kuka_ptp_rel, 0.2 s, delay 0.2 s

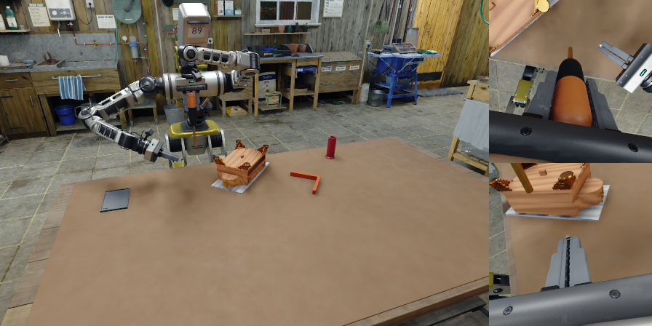R joints 31 66 -48 111 -54 39 -68, 416 -142 869, 24 89 -39, 96 -28 -4, 2. L joints 115 2 -86 75 -67 101 76, 404 -57 1076, 0 0 -100, 0 -100 0, 33. Torso joints 342. Base. Camera 1610 -195 1407, -86 25 -44, 29 96 0

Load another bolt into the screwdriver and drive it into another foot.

R: PTP_REL {A1 -0.35, A2 -4.28, A3 -0.24, A4 -0.22, A5 -0.01, A6 -1.56, A7 -1.79}
R: GRIP(0.0)
L: GRIP(0.4)
